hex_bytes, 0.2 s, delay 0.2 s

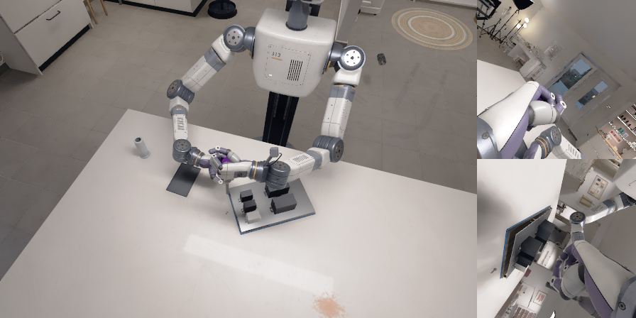R -19 899 497, 48 21 -85, 87 -1 49, 0, tips 18 42 106, 19 54 107, 7 44 67, -10 41 60, -22 41 54. L -70 693 504, -68 0 73, 72 13 68, 0, tips 36 -65 101, 20 -37 69, 5 -35 70, -9 -30 67, -21 -28 67. Base. Camera 1784, 2 83 56, 100 -2 0

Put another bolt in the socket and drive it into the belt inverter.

800800800800800800FFF800800800800800800800800800800800800800800800800800800800800800FFF800800800800800800800800800800800800800800800800800800
